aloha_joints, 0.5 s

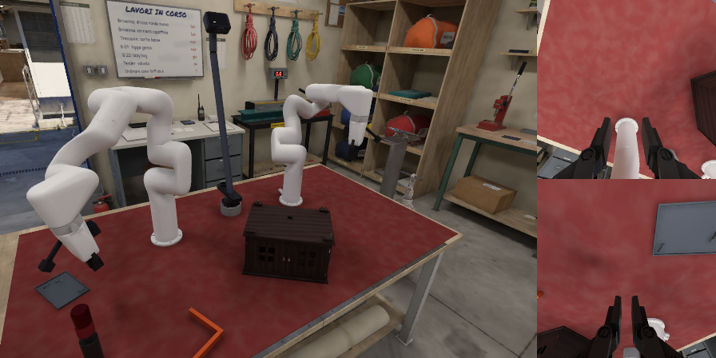R joints -47 -9 -7 139 4 63 12, 269 -593 144, -7 23 -97, -93 -37 -2, 13. L joints 30 -55 -35 132 -29 96 35, 299 470 330, 1 0 -100, 50 -87 0, 40. Camera 1110 -556 762, -74 52 -42, 55 83 5
[0.526, -0.962, -0.616, 2.306, -0.500, 1.682, 0.604, 0.44, -0.822, -0.155, -0.121, 2.434, 0.070, 1.092, 0.203, 0.15]

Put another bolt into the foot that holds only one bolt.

[0.526, -0.961, -0.616, 2.306, -0.500, 1.683, 0.604, 0.44, -0.933, -0.034, -0.193, 2.630, 0.057, 0.550, 0.579, 0.15]
